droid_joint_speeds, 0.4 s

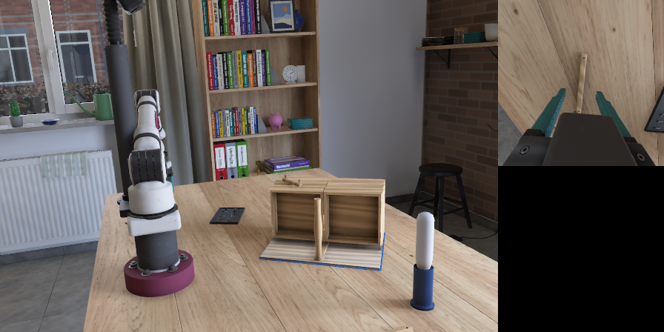R joints -85 59 64 -18 67 0, 49 521 50, 0 0 -100, 92 -40 0, 60. Camera -18 -1036 523, 24 94 -23, 96 -26 -6

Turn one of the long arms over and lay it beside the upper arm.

[0.00, 0.15, -0.05, 0.04, -0.12, 0.04, 0.68]
